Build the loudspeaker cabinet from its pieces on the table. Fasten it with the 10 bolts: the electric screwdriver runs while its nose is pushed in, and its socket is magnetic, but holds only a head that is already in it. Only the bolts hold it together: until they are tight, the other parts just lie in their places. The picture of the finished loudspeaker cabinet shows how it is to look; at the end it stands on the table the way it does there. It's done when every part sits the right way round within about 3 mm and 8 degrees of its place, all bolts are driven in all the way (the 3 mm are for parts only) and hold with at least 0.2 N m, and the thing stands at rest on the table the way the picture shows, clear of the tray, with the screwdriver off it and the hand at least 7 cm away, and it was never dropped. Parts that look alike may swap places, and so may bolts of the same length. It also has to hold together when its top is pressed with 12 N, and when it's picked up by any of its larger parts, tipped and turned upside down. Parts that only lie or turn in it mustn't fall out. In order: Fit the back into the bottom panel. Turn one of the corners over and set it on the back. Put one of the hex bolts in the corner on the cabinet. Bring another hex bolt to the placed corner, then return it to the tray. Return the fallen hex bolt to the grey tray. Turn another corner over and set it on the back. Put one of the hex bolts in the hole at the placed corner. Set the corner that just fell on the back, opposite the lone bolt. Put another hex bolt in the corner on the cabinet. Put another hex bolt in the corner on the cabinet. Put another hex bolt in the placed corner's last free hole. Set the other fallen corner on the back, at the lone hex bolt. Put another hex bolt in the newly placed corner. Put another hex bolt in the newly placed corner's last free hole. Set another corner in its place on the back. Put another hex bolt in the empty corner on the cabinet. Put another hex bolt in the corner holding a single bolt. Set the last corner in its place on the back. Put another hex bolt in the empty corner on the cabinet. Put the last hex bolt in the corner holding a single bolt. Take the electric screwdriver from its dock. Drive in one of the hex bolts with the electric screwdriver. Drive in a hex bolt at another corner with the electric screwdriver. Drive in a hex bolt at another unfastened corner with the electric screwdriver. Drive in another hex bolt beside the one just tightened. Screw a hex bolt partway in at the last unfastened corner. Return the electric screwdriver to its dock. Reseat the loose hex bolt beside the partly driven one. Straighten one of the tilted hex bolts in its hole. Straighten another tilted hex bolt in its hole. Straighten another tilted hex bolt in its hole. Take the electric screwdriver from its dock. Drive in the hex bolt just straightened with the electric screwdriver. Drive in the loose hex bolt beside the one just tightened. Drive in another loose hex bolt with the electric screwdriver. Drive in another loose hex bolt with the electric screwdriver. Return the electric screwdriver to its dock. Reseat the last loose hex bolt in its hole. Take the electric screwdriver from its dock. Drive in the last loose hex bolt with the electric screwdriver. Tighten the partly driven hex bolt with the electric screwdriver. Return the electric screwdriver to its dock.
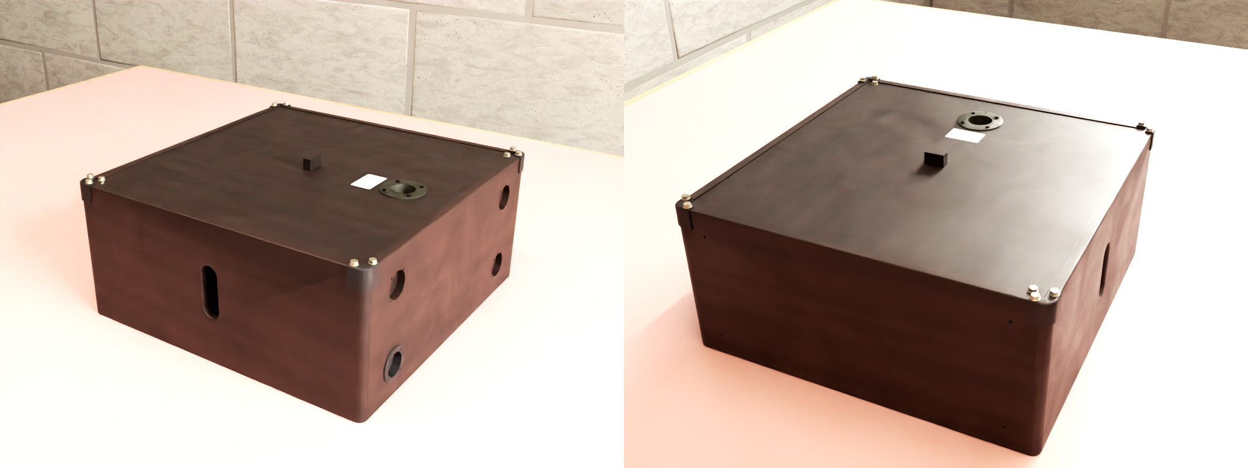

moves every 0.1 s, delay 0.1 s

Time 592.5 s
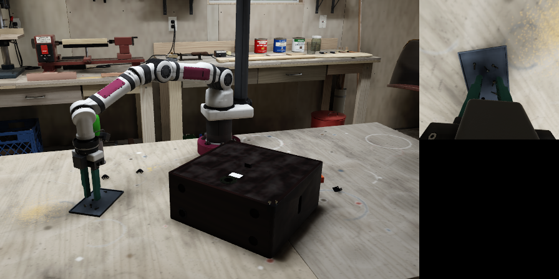C520 R412632491499600501413498550026

R504496509502535503500
R504497509501535503500
R504498510500535503503
R503499510500536503500
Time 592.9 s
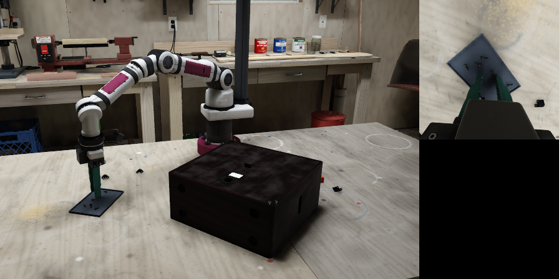C520 R413630495496600505450494587026

R503500510501535503500
R504501511501535504497
R504502511500535505500
R503504510499536505500
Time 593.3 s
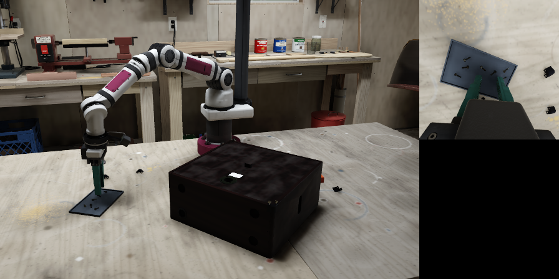C520 R415630499493599508502492600024

R503504509499536505500
R503504509499534505500
R504503509499532505500
R503502507499527504500
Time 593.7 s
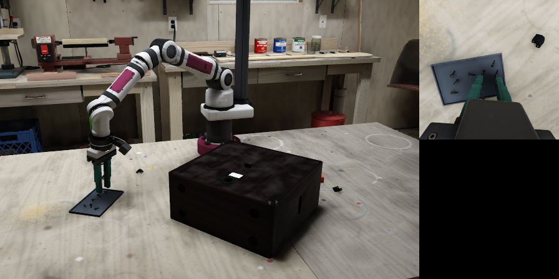C520 R416632504491599511552496585024

R502502505500520503500
R501502503500512502500
R501501501500505501500
hold
